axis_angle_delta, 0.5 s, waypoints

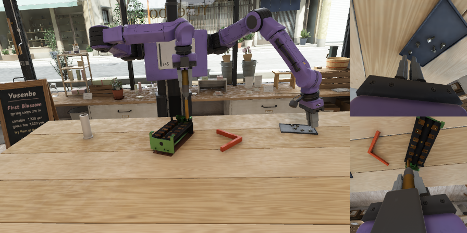R 435 -14 249, 0 1 -100, -12 -99 -1, 30. L 524 527 42, 0 24 -97, -100 0 0, 12. Base. Camera 1412 -186 475, -93 12 -35, 14 99 -6

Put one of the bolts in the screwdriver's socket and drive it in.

right position: 0.1 -0.1 -1.0; rotation: 0.79 -0.21 -0.58 0.1; gripper: 0.0
left position: 0.0 0.0 0.0
base: 0.0 0.0 0.0
